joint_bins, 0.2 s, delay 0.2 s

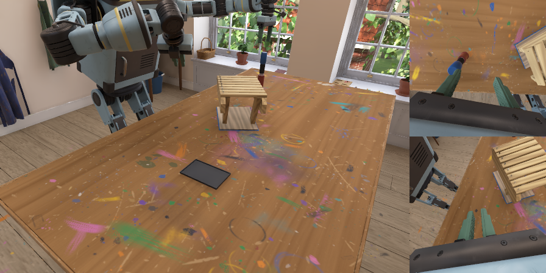R joints 98 43 -70 96 -61 88 115, 446 -130 317, -31 54 -78, 87 50 0, 15. L joints 106 71 -74 80 87 -103 -1, 475 541 310, 1 -1 -100, -17 -99 1, 70. Torso joints 468. Base. Camera 1076 -859 563, -50 71 -50, 81 58 2

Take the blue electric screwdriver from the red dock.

128 128 128 128 128 128 128 35 121 134 128 118 128 136 123 162 128 128 128 128
